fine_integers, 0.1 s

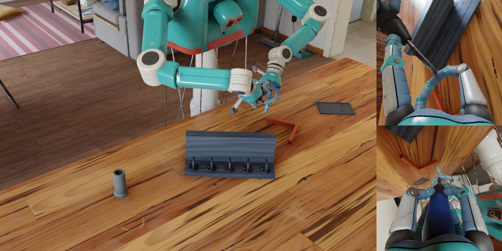R 439 -199 984, -27 75 -61, -59 37 72, 28, tips 0 -20 123, 20 0 122, 0 21 123, -21 0 122. L 403 -97 898, 27 -74 -62, -94 -35 1, 0, tips 0 5 111, 86 0 116, 0 -6 111, -87 0 116. Base. Camera 1241 -1269 1702, -62 57 -54, 68 73 0
43906,-19885,98378,-10634,25676,13674,2791,0,-2037,12299,2000,0,12242,0,2094,12260,-2150,0,12199,40307,-9668,89777,20099,-13898,9752,0,0,534,11106,8648,0,11614,0,-576,11100,-8653,0,11574,0,0,0

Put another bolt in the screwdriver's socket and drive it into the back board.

43776,-19688,98386,-10126,26172,13719,1324,0,1170,10092,-2107,200,8832,200,-2206,8561,1845,200,8998,40296,-9668,89798,20095,-13898,9756,0,0,247,10930,8641,0,11620,0,-267,10891,-8660,0,11567,9,-1,2
